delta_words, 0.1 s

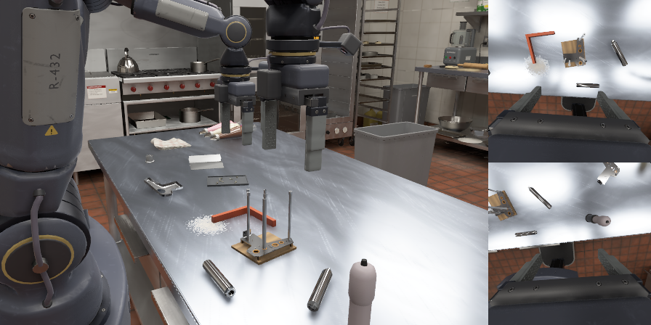R 63 163 583, 0 100 -1, 42 0 -91, 110. L -20 227 957, 0 100 0, 42 0 -91, 110. Base. Camera 529, 0 30 96, 100 0 0

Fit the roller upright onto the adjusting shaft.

R left 1 away 1 tipaway 0 L left 1 down 1 away 1 tipaway 0 B506480513
